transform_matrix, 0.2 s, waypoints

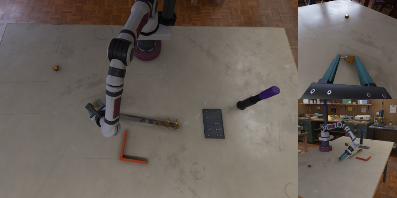R 358 -256 32, -54 -53 -65, -70 72 -1, 45. Camera 559 9 781, -30 1 -95, -1 100 1
matrix: -0.475 -0.695 -0.539 0.358 -0.446 0.719 -0.534 -0.256 0.758 -0.013 -0.652 0.032; gripper: 0.045

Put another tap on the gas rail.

matrix: -0.593 -0.606 -0.530 0.362 -0.346 0.787 -0.511 -0.241 0.727 -0.119 -0.676 0.052; gripper: 0.035
